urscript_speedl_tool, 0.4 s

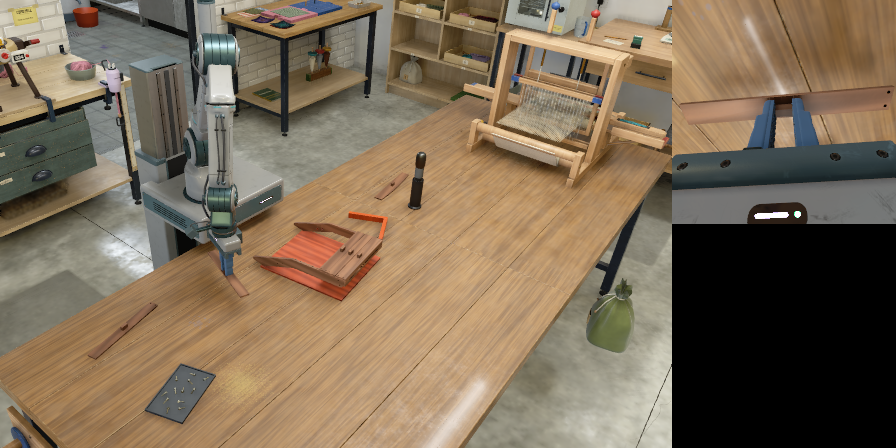R -254 1025 1303, 1 100 -1, -53 1 85, 17. Base. Camera 1863, 2 55 83, 100 -4 0

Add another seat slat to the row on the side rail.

speedl(in_tool([-0.116, -0.031, -0.093, -0.01, -0.01, -0.69]), a=5)
rq_move(255)
set_base([0.000, 0.000, 0.000])
